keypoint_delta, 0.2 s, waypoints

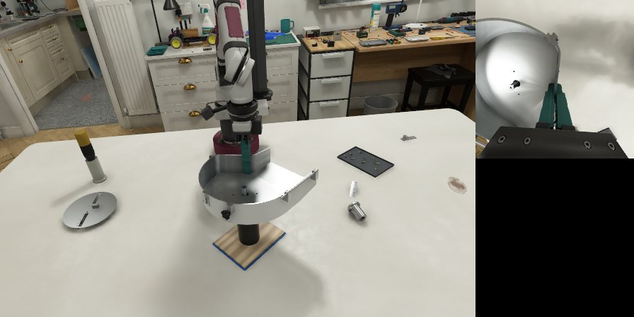R -16 449 626, 0 100 -5, 14 5 99, 3. Camera 613, -5 56 83, 100 9 0

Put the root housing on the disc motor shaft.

R501504506499500497498501488
